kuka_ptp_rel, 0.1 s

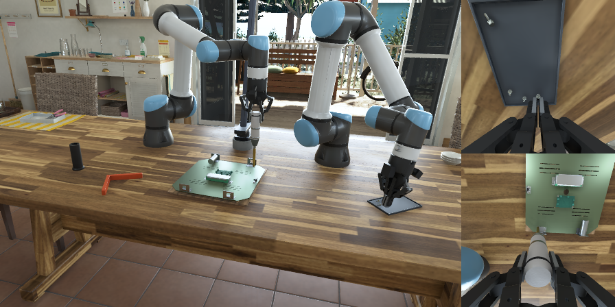R joints 56 9 97 106 90 56, 254 107 991, 0 0 -100, 0 -100 0, 35. L joints -50 6 135 138 79 -105, 442 590 799, 12 -17 -98, 82 57 0, 2. Camera 1522 347 1338, -90 -24 -37, -26 96 1

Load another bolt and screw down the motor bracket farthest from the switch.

R: PTP_REL {A1 0.00, A2 -0.08, A3 -0.15, A4 -0.22, A5 0.00, A6 0.00}
R: GRIP(22.9)
L: PTP_REL {A1 0.11, A2 -0.98, A3 -0.23, A4 -1.07, A5 -0.03, A6 0.62}
L: GRIP(0.0)
